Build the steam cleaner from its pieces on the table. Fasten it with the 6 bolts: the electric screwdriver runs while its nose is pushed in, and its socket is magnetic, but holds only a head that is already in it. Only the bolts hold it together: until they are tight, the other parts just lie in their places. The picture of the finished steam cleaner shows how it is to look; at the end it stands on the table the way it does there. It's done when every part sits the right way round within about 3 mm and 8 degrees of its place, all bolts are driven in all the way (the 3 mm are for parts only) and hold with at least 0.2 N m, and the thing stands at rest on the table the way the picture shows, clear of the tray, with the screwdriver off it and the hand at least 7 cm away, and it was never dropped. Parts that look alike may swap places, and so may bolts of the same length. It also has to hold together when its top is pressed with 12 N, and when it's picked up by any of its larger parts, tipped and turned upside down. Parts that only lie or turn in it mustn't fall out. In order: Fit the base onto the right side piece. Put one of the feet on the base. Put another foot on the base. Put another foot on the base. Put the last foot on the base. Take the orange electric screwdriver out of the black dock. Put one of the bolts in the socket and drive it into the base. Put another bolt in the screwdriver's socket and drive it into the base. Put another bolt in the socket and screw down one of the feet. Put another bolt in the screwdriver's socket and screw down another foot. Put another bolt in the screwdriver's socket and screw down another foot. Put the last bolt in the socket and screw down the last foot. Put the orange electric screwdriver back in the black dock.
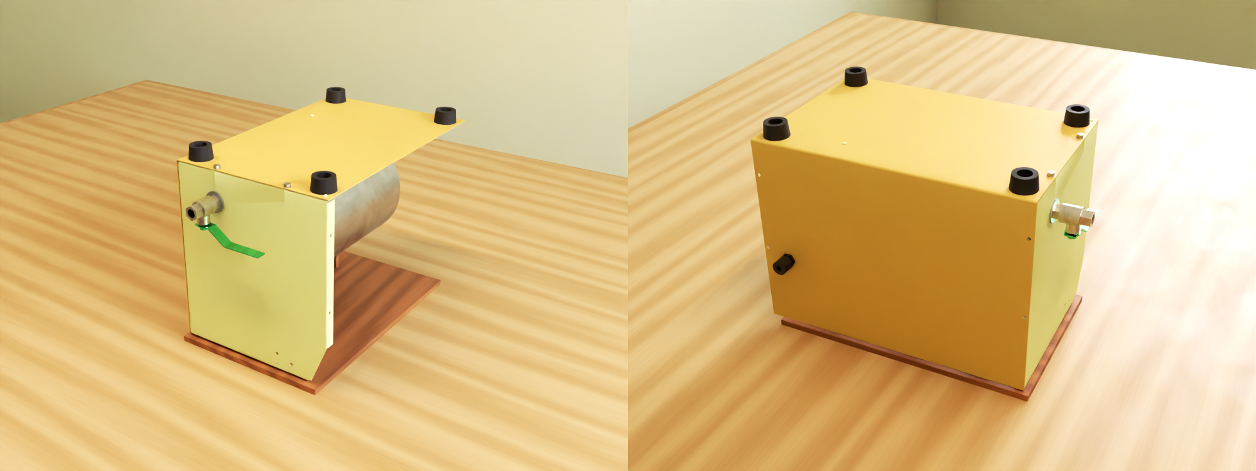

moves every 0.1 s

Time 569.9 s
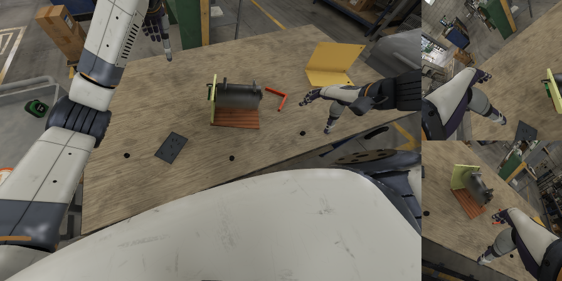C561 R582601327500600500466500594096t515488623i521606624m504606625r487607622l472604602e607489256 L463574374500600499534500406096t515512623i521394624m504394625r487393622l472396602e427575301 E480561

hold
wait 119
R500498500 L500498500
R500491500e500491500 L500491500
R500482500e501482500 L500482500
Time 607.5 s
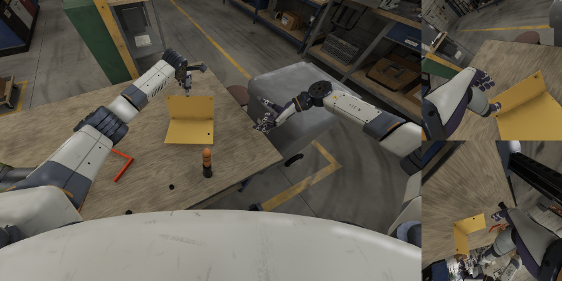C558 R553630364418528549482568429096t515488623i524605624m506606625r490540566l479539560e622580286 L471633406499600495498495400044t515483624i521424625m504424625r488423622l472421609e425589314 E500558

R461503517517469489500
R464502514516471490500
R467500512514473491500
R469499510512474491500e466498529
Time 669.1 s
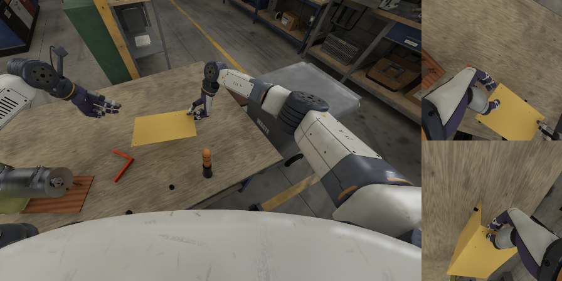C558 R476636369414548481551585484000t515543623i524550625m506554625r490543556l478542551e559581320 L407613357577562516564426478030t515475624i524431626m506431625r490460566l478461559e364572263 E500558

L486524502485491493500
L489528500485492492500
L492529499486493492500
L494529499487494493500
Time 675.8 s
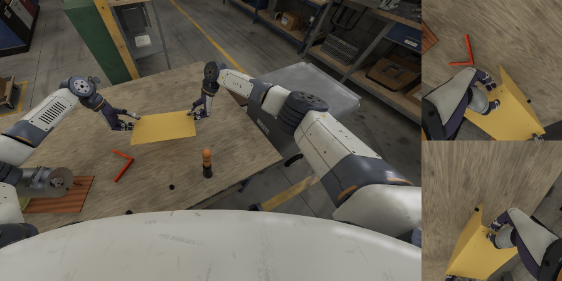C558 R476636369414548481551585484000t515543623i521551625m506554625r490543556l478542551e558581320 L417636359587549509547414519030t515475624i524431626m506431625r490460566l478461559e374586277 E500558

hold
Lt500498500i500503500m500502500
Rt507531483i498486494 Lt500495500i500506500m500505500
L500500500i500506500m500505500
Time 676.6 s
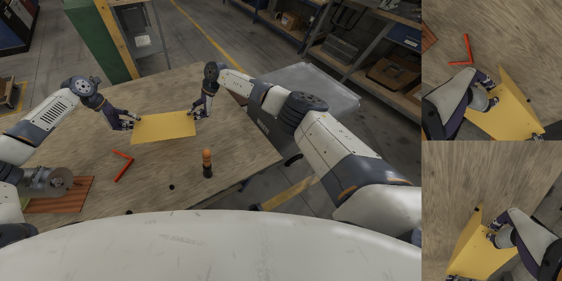C558 R476636369414548481551585484000t515543623i522551625m506554625r490543556l478542551e558581320 L418636359587549509547414519012t515468624i524442626m506440625r490460566l478461559e374586277 E500558

Rt506531483i498488495 Lt500496500i500506500m500505500
Ri499486493 Lt500496500i500507499m500505499
Ri499484493 Lt500496500m500505500
Ri496489495 Lt500496500i500502499m500505500
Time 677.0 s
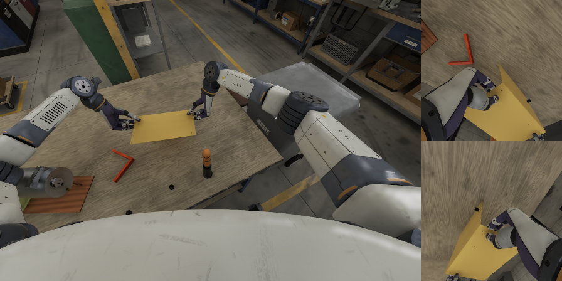C558 R476636369414548482551585484000t515543623i523551625m506554625r490543556l478542551e559581320 L418636359587549509547414519002t515464624i524447626m506446625r490460566l478461559e374586277 E500558

Rt505531483i496490496 Lt500496500m500504500
Ri498486494 Lt500496500m500501500
Ri496488495 Lt500497499i499503499m500502499
Ri495490496 Lt501483493i497511496m499510494r500500498l501500498
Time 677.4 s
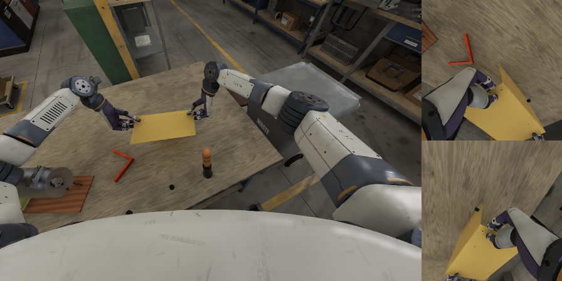C558 R476636369414548482551585484000t516543623i525551625m506554625r490543556l478542551e559581320 L418636359587549509547414519000t515461624i524446626m506447626r490460566l478461559e374586277 E500558

Lt504469484i495518492m498517490r500500497
Ri496488495 Lt505464479i494521490m498520487r500500497l501500497
Ri496487494 Li494520490r500500497
Rt506530484 Lm497520488r500500497l501500497
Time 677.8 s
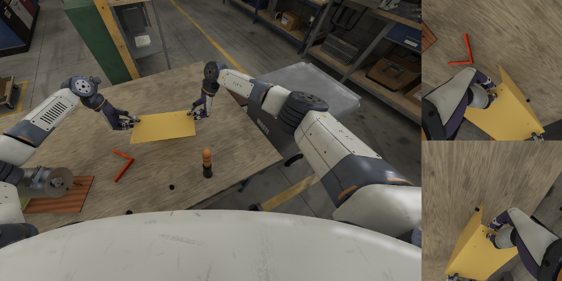C558 R476636369414548482551585484000t515543623i524551625m506554625r490543556l478542551e559581320 L418636359587549509546413519000t516458623i525448625m506448625r490460563l479461556e374586277 E500558

Ri496488495 Li493521490r500500497
Li494521489m498520487r500500497l500500498
Lr500500497l500500498
Ri497487494 Ll500499498
Li494520490r500499498l500499498
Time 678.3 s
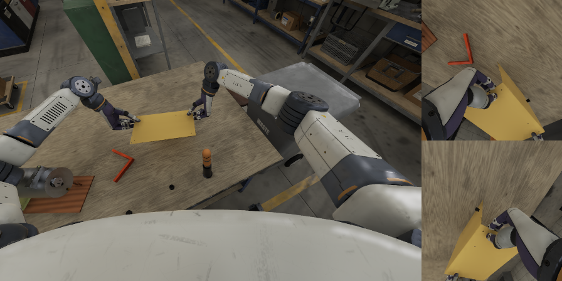C558 R476636369414548481551585484000t515543623i524551625m506554625r490543556l478542551e559581320 L418636359587548509546413519000t515458623i524449625m506449625r490460559l479460553e374586277 E500558

Ri496488495
Ri496490496m498473479 Lm498520487r500499499l500499499
Ri496489496 Lr500499499
Ri497487495 Ll500499499
Lr499499499
Lr499499499
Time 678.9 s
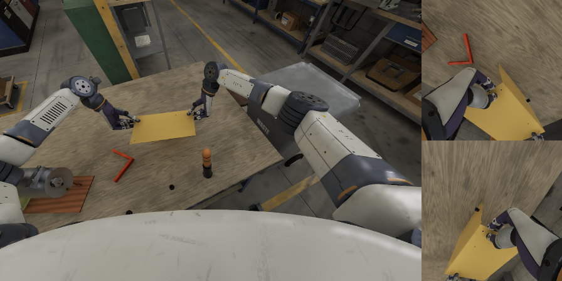C558 R476636369414548482551585484000t515543623i525552626m506553625r490543556l478542551e559581320 L418636359587548509546413519000t515458623i523448625m506449625r490459557l478459551e374586277 E500558

Ri495488495 Lr499498499
hold
hold
Ri496487494
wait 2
Ri495490496 Lm498521486
Ri495490496
Ri496489495
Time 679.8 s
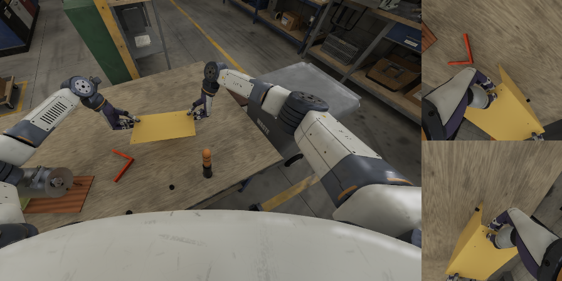C558 R476636369414548482551585484000t515543623i524551625m506554625r490543556l478542551e559581320 L418636359587548509546413519000t515458623i523448625m506449625r490457556l478458551e374586277 E500558

Ri496486494
Ri496487495 Lt505467481
hold
Ri497486494
Ri497485493
hold
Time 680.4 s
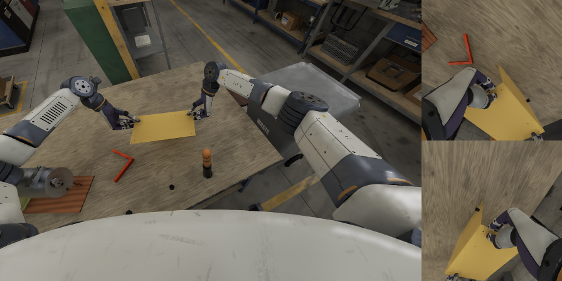C558 R476636369414548481551585484000t515543623i524551625m506553625r490543556l478542551e559581320 L418636359587548509546413519000t515458623i523448625m506449625r490457556l478458551e374586276 E500558

hold
Ri496489495
Ri496490496
hold
Ri496488495
hold
Ri496487494
Ri497486494
Rt506530484
Ri497487495
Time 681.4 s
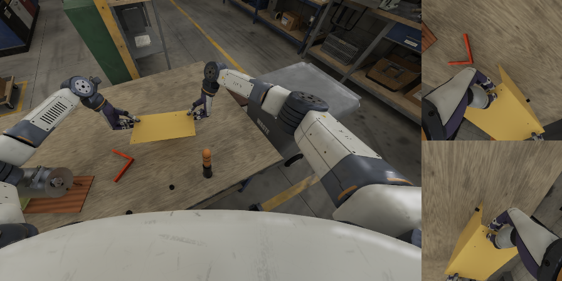C558 R476636369414548481551585484000t515543623i525551625m506553625r490543556l478542551e559581320 L418636359587548509546413519000t515458623i523448625m506449625r490457556l478458551e374586277 E500558

Ri496489495
R501494500i496488495 L500494500
R502486500501499499500i496487494 L501486501e497492502
R509476501503499499500 L507475503501501501500
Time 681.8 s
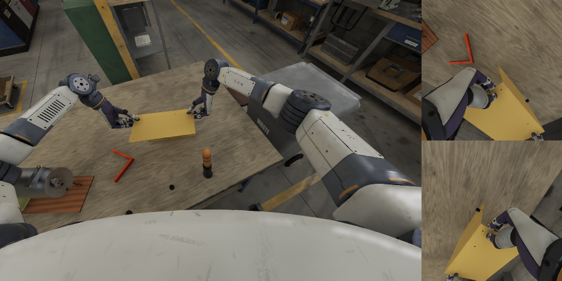C558 R476633369414548481551585485000t515543623i524551625m506553625r490543556l478542551e560580320 L418633359587548509546413519000t515458623i523448625m506449625r490457556l478458551e374585277 E500558

R519468501504500499500 L517468506502503501500i495521489
R531465502505502499500 L528466511502505501500
R539467503505503499500i497486494 L535468516502506501500t505468482
R542469504505503499500 L538469519503506502500
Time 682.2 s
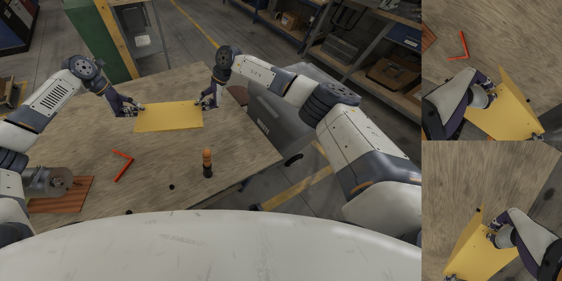C558 R488620370414549488551585489000t515543623i524551625m506553625r490543556l478542551e572574321 L429620364587549505548413513000t515458623i523449625m506449625r490457556l478458551e377583283 E500558

R540468505505503499500 L538468519503506501500i495520490
R537466504505503499500i496488495 L535465517503506501500
R533465503505502499500 L532463514502505501500m498521485
R530461503505502499500 L529460513502505501500
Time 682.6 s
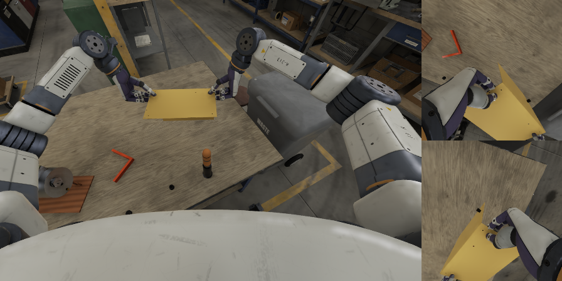C558 R502607373414550495550586493000t516543623i526552626m506553625r490543556l478542551e586569318 L443607370587549500549413507000t515458623i523448625m506449625r490457556l478458551e385580295 E500558

R528458502505502499500t504530484 L527458513502504501500
R526456502504502499500 L525456513502504501500m498522485
R525456502503502499500 L524456511502504501500
R524459502502502499500 L523456510503504501500
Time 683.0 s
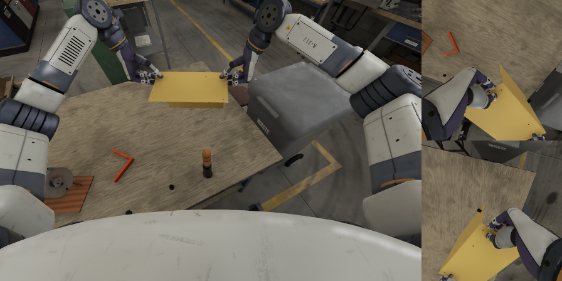C558 R512590374414550502550586496000t516543623i526552626m506552625r490543556l478542551e595561315 L453590375587550496550413502000t515458623i523448625m506449625r490457556l478458551e393574304 E500558

R523459502502502499500 L522458509503503500500e519476519
R521463502501502499500i495486494 L520462508502503500500e515472516
R518468501501502499500 L518468506501503501500e511471512
R514476501501502499500e505489497 L514475505501502501500t504468482
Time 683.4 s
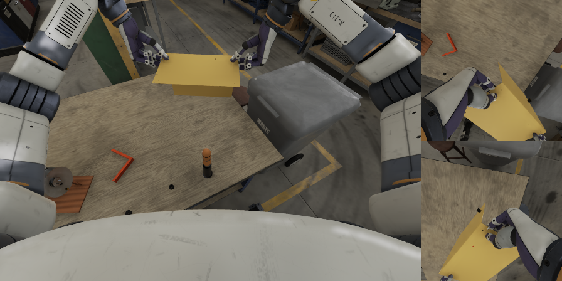C558 R520575376414550506550587495000t516543623i526552626m506552625r490543556l478542551e599554313 L461575379586550494550414497000t515458623i523448625m506449625r490457556l478458551e399562311 E500558

R512480501i494487495 L510480504501502500500
R508486500 L506487503501501500500
Ri494486494
Ri495483492m498475480
